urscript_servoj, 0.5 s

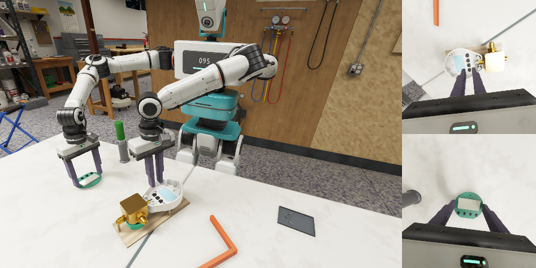R joints 84 44 -110 72 -86 65 -54, 537 -331 29, 0 1 -100, 99 -15 0, 84. L joints 100 -3 -123 60 -63 67 120, 534 -11 119, 0 0 -100, 91 -41 0, 18. Torso joints 380. Base. Camera 933 280 540, -84 -30 -45, -36 93 4
servoj([1.4623, 0.7689, -1.9241, 1.2562, -1.5083, 1.1344, -0.9367]) # right
rq_move(88) # right
servoj([1.7380, -0.0566, -2.1442, 1.0391, -1.1033, 1.1706, 2.1017]) # left
rq_move(218) # left
set_torso([0.380])
set_base([0.000, 0.000, 0.0000])

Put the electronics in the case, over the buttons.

servoj([1.4474, 0.7570, -1.9263, 1.2473, -1.5151, 1.1209, -0.9306]) # right
rq_move(112) # right
servoj([1.7499, -0.0554, -2.1364, 1.0386, -1.0957, 1.1870, 2.0981]) # left
set_base([0.000, 0.000, -0.0001])
